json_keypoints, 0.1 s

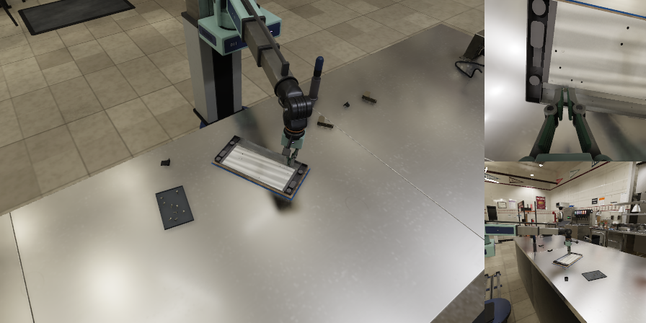R 807 -256 794, 4 -5 -100, -79 -61 0, 6. Base. Camera 1354 -819 1647, -56 37 -74, 56 83 -1
{"arm": {"points": [801.6, -249.9, 913.3, 817.0, -248.1, 793.7, 796.6, -263.9, 793.6]}, "base": [0.0, 0.0, 0.000]}

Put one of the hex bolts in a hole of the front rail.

{"arm": {"points": [801.5, -249.9, 912.7, 816.1, -248.8, 793.0, 797.6, -263.2, 792.9]}}
